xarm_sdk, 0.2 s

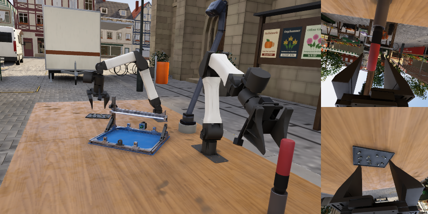R 434 -362 74, 3 -33 -95, 100 5 1, 75. L 140 688 179, 18 89 -42, -98 19 0, 60. Camera 655 1112 408, -39 -90 -21, -92 39 5
right.set_servo_cartesian([434.2, -361.9, 74.2, 179.2, 19.0, 92.9])
right.set_gripper_position(850)
left.set_servo_cartesian([139.8, 688.0, 178.7, -179.4, 65.1, -100.5])
left.set_gripper_position(679)

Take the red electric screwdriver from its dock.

right.set_servo_cartesian([435.4, -373.3, 73.4, 180.0, 19.8, 89.2])
left.set_servo_cartesian([139.8, 687.9, 178.5, -179.4, 65.1, -100.6])
